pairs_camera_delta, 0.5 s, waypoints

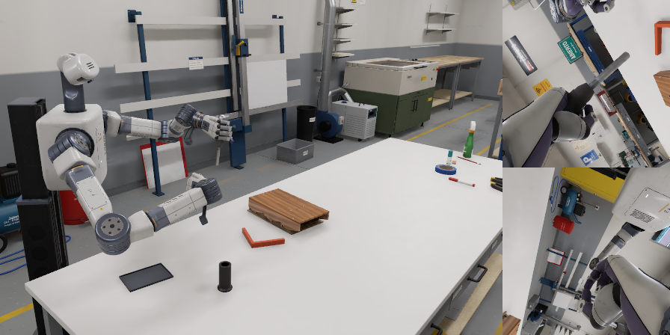R -169 77 1614, 33 1 94, -93 -15 33, 0, tips 18 40 105, 19 53 107, 7 44 65, -10 42 58, -21 41 53. L -60 -124 1688, 96 16 23, -15 -38 91, 0, tips 35 -64 103, 20 -39 66, 5 -37 66, -9 -32 64, -22 -30 63. Base. Camera 815, 3 -94 -33

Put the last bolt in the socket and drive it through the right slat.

R: position x=+32 y=-47 z=+71 rotation rx=+3.1 ry=+6.1 rz=+0.4 thumb thumb_x=+0 thumb_y=+2 thumb_z=+0 index index_x=+0 index_y=-1 index_z=-1 middle middle_x=+0 middle_y=+1 middle_z=+0 ring ring_x=+0 ring_y=+0 ring_z=-1 little little_x=+0 little_y=+0 little_z=+0 | L: position x=-1 y=+9 z=+2 rotation rx=-0.1 ry=+0.0 rz=+0.3 thumb thumb_x=+0 thumb_y=-1 thumb_z=+0 index index_x=+0 index_y=-6 index_z=-8 middle middle_x=-1 middle_y=-8 middle_z=-6 ring ring_x=-2 ring_y=-10 ring_z=-8 little little_x=-1 little_y=-11 little_z=-15 | base forward=+0 left=+0 turn_left=+0.0
